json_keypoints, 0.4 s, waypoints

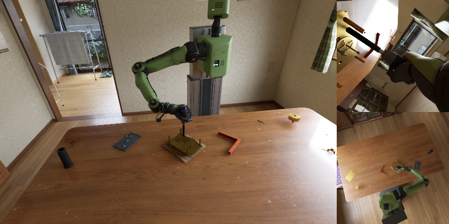R 436 -278 936, 93 36 -6, -36 93 -5, 0, tips 34 65 102, 20 37 68, 5 36 68, -9 33 62. Base. Camera 1178 -497 1440, -85 12 -51, 18 98 -6
{"arm": {"points": [324.4, -321.1, 943.2, 439.9, -287.7, 936.5, 432.7, -269.0, 935.5], "thumb": [34.5, 64.9, 101.9], "index": [19.8, 37.4, 68.4], "middle": [5.3, 36.1, 67.9], "ring": [-9.5, 33.4, 61.8]}, "base": [0.0, 0.0, 0.000]}

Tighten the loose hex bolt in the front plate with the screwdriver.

{"arm": {"points": [323.2, -322.3, 936.9, 439.1, -290.1, 933.1, 432.2, -271.3, 932.3], "thumb": [33.4, 69.6, 99.6], "index": [21.7, 45.6, 55.5], "middle": [6.0, 43.2, 59.1], "ring": [-10.0, 43.3, 53.8]}}
